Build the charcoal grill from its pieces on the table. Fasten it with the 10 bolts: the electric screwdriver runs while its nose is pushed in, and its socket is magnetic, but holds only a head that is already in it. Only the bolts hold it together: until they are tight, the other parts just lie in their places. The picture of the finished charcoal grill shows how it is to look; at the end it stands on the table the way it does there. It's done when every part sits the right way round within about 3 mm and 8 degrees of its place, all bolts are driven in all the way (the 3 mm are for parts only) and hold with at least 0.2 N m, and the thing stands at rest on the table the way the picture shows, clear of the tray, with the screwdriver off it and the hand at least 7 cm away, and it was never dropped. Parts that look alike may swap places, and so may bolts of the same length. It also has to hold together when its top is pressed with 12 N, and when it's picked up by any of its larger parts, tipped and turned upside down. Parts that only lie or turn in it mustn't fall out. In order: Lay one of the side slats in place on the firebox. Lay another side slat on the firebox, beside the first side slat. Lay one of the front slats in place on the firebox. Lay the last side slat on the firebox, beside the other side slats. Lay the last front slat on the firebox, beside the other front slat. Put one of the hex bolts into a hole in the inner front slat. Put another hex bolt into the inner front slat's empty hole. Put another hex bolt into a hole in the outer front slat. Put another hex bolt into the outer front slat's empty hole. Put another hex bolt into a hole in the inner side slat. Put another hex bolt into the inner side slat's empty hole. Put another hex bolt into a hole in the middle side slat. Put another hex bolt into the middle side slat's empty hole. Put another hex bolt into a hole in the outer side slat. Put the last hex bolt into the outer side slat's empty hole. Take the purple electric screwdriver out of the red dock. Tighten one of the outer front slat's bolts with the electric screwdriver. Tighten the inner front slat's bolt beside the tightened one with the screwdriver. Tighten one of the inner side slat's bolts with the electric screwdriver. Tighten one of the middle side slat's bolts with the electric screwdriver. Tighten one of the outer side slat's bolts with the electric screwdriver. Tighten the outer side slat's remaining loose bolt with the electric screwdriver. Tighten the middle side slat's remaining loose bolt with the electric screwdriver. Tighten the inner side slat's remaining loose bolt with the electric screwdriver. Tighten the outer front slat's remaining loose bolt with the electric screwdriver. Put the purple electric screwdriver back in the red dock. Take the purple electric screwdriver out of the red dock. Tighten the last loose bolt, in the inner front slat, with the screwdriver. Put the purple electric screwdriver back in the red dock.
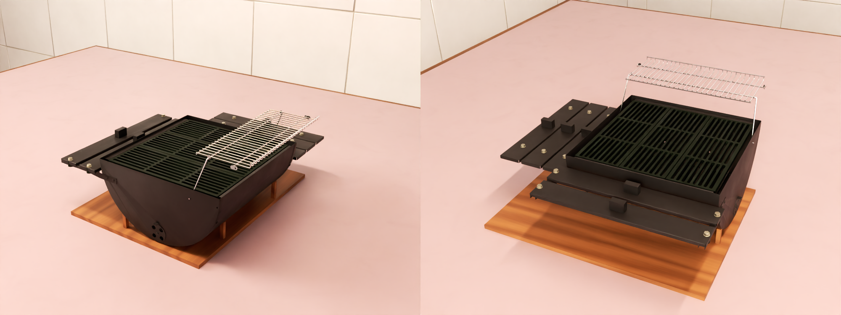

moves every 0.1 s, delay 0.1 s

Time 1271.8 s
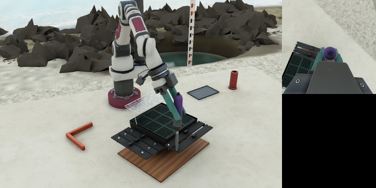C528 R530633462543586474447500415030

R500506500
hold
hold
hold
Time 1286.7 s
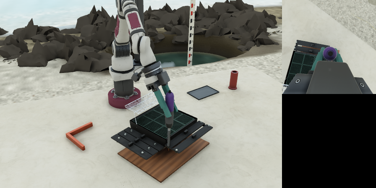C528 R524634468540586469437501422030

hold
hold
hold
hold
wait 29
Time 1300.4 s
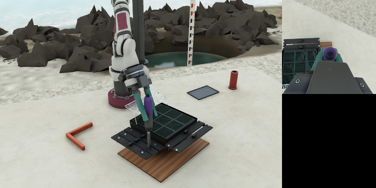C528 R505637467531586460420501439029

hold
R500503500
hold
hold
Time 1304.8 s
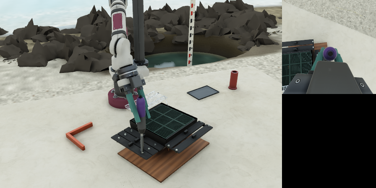C528 R499635461529586459417501444029

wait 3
R500501501
R500502501
R500503500
R500503500
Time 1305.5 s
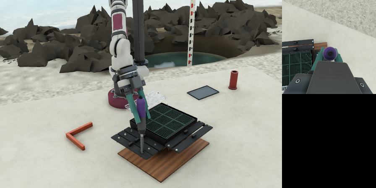C528 R499636461529586458417501444029

R500503500
R500504500
R500504500
R500504500
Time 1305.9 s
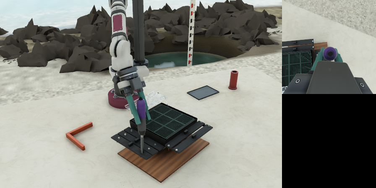C528 R499637461529586459417501444029

R500504500
hold
hold
hold
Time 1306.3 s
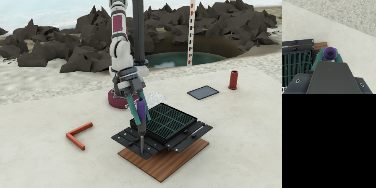C528 R499637461529586459417501444029

hold
R500504500
hold
hold
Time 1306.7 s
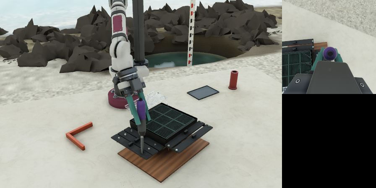C528 R499638461529586458417501444029

hold
hold
hold
hold
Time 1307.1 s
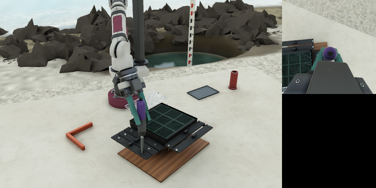C528 R499638461529586458417501444029

hold
hold
hold
R500503500
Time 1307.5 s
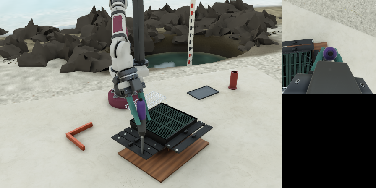C528 R499638461529586458417501444029

hold
R500503500
hold
hold
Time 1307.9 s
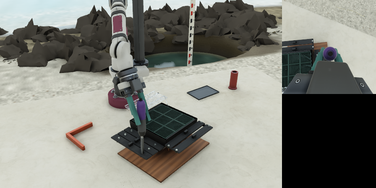C528 R499638461529586458417501444029

hold
R500503499
R499503500
hold
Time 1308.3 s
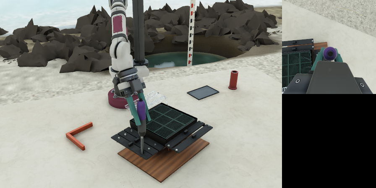C528 R499638461529586459417501444029

hold
hold
hold
R500502500
R500500500
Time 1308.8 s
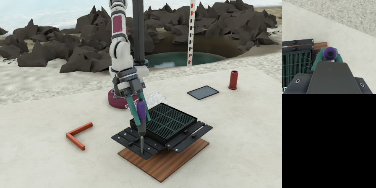C528 R499638461529586458417501444029

R500498500
hold
hold
hold
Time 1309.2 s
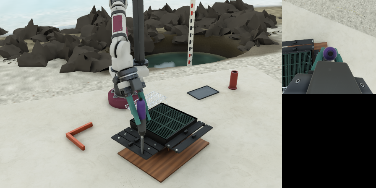C528 R499637461529586458417501444029

hold
hold
hold
hold
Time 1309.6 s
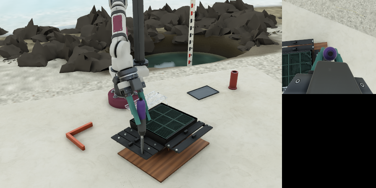C528 R499637461529586458417501444029

hold
hold
hold
hold
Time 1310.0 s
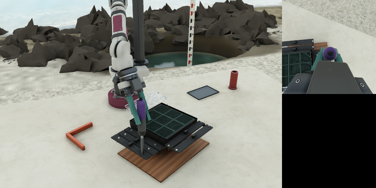C528 R499637461529586458417501444029

hold
hold
hold
hold
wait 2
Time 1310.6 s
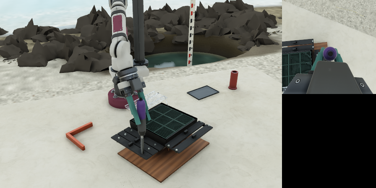C528 R499637461529586458417501444029

hold
hold
hold
hold
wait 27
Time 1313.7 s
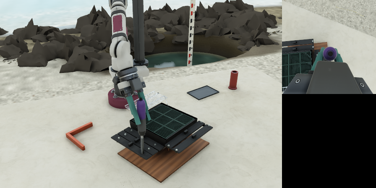C528 R499637461529586458417501444029

hold
hold
R499497500
R499489500
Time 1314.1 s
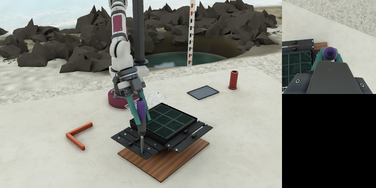C528 R499637461529586458417501444029

R497480502500501501500
R491478508500503500500
R484479515500506500500
R476485522500508500500
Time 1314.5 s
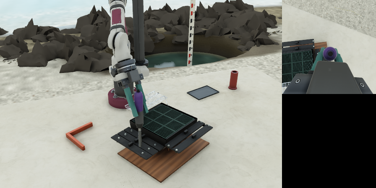C528 R496630464528586457416501446029

R472491527500510500500
R470496528501510500500
R472501527501509500500
R475506524501508501500
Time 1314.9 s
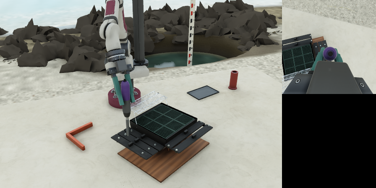C528 R485626475522586453409501459029

R480510520501507501500
R486514514501505500500
R490515509500503500500
R495513505500502500500
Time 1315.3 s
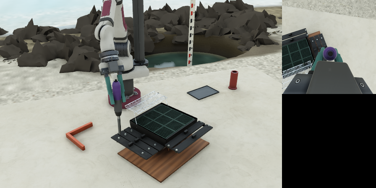C528 R477631482517586452406501467029

R498510502
hold
R500501501
hold
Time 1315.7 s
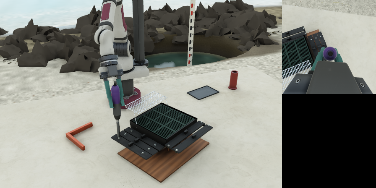C528 R476635483517586452405501468029

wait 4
R500500500
R500501500
R499502500
R499503500
R500504500
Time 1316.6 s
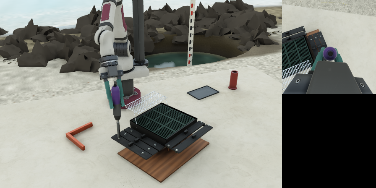C528 R476636483517586452405501468029

R500503500
R500504500
R500505500
R500505499
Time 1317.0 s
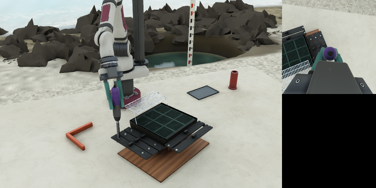C528 R476637483517586452405501468029

R501504499
R501503500
hold
R500503500
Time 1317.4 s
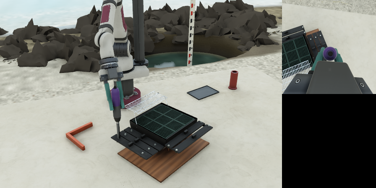C528 R476637483517586452405501468029

hold
hold
hold
hold
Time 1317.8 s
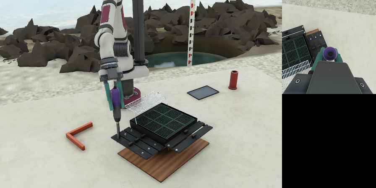C528 R476638483517586452405501468029

hold
R500503500
hold
hold
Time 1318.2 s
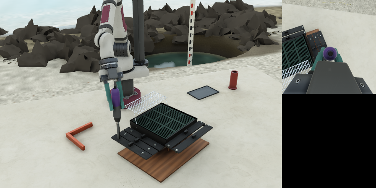C528 R476638483517586452405501468029

hold
hold
hold
hold
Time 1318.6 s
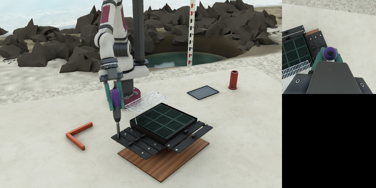C528 R476638483517586452405501468029

hold
R500503499
hold
hold
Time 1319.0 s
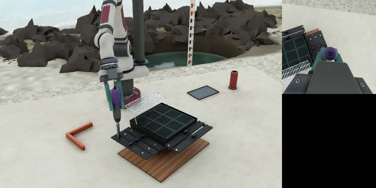C528 R476638483517586452405501468029

hold
hold
hold
hold
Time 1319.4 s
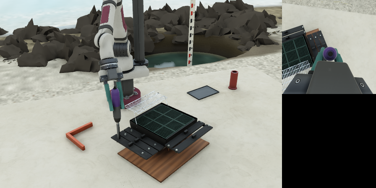C528 R476638483517586452405501468029

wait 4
R500499500
R500497500
hold
hold
hold
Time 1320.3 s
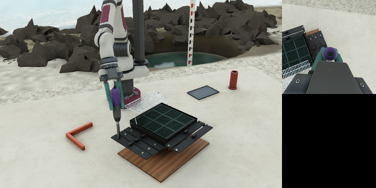C528 R476637483517586452405501468029

hold
hold
hold
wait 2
R500495500
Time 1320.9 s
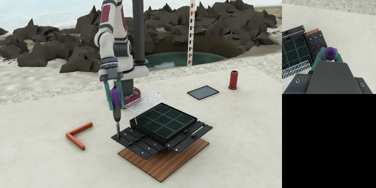C528 R476637483517586452405501468029

R501488500
R504482504500499500500
R510483510500497500500
R513491512500496500500
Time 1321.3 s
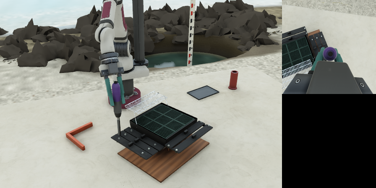C528 R477632485517586452406501467029

R513502512500496500500
R509508509
R504510505
R501508502
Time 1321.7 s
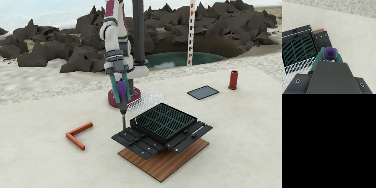C528 R482633489519586453407500463029

hold
R500500500
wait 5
R500501500
R500502500
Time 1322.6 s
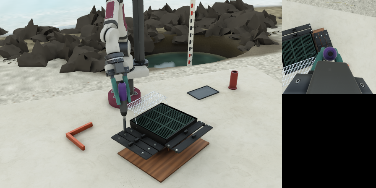C528 R482635489519586453407500463029

R500503500
R500503500
R500503500
R500505500
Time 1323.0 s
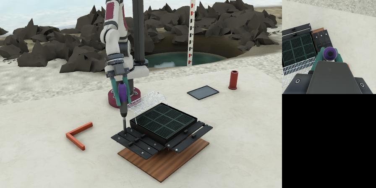C528 R482636489519586453407500463029

R500505500
R500505500
R501505501
hold
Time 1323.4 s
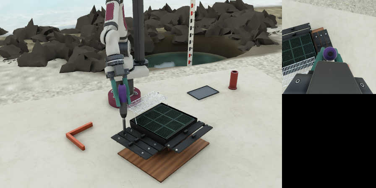C528 R482637489518586453407500463029

hold
hold
hold
R500503500
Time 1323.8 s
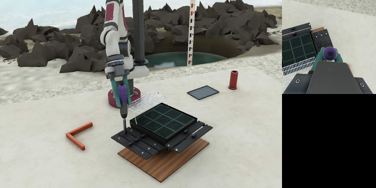C528 R482637489519586453407501463029

hold
hold
R500503500
hold
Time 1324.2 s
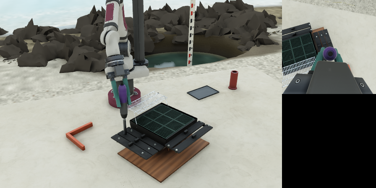C528 R482637489519586453407501463029

hold
hold
R500503500
hold
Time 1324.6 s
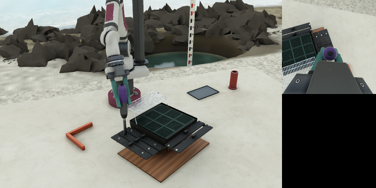C528 R482638489519586453407501463029

hold
R500503500
hold
hold
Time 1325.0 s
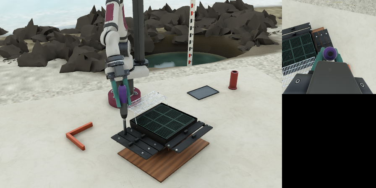C528 R482638489519586453407501463029

R500503500
hold
hold
hold
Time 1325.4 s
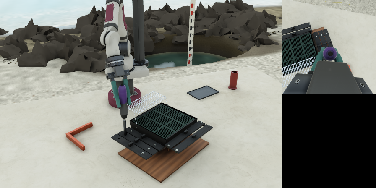C528 R482638489519586453407501463029

hold
hold
hold
hold
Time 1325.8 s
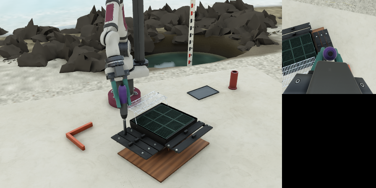C528 R482638489519586453407501463029

hold
hold
R500500499
R500498499
R500498500
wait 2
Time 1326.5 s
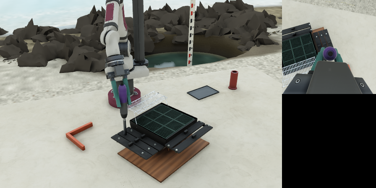C528 R482637489519586453407501463029

hold
hold
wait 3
R500497500
R500489500
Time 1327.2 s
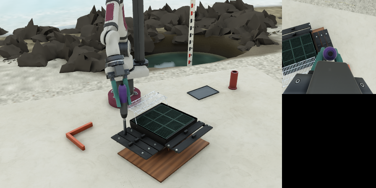C528 R482637489519586453407501463029

R502482503500499500500
R508483509500497500500
R513488512500496500500
R513498512500496500500
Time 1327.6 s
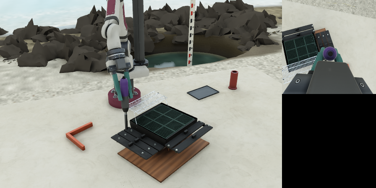C528 R484631492520586453408500461029

R510507510500497500500
R505510506500498500500
R502509502
R500505500
